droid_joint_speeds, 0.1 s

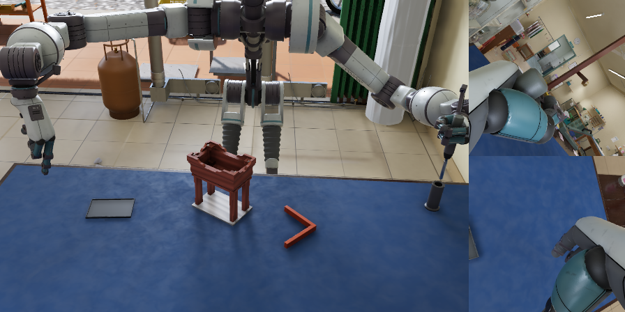R joints 124 60 -87 72 88 -86 -34, 787 -567 1080, -22 -43 -87, 67 58 -46, 85, tips 21 -14 152, 21 130 153, 9 54 93. L joints 10 46 39 102 127 -50 22, 589 558 1068, 37 -93 2, -93 -37 -3, 0, tips 47 -80 126, 30 -52 80, 8 -50 80. Torso joints 431. Base. Camera 1868 71 1803, -83 -7 -55, -8 100 0

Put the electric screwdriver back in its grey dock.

[0.00, 0.00, 0.00, 0.00, 0.00, 0.00, 0.00, 0.28, 0.000, 0.000, 0.000, 0.000, 0.000, 0.000, 0.000, 0.000, 0.000, -0.03, -0.05, -0.08, -0.07, 0.08, 0.00, -0.20, 1.00, 0.000, 0.000, 0.000, 0.000, 0.000, 0.000, 0.000, 0.000, 0.000, -0.002, 0.000, 0.000, 0.00]
